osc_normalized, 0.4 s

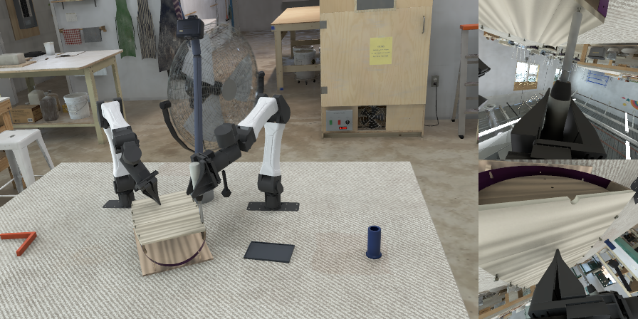R 284 -67 129, 21 59 -78, -68 66 31, 0. L 412 104 228, 69 -67 -28, 69 72 0, 29. Camera 1657 535 852, -91 -20 -37, -18 98 -8

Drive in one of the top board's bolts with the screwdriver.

[0.000, 0.000, 0.000, 0.000, 0.000, 0.000, 1.00, 0.000, 0.000, 0.000, 0.000, 0.000, 0.000, 0.48]
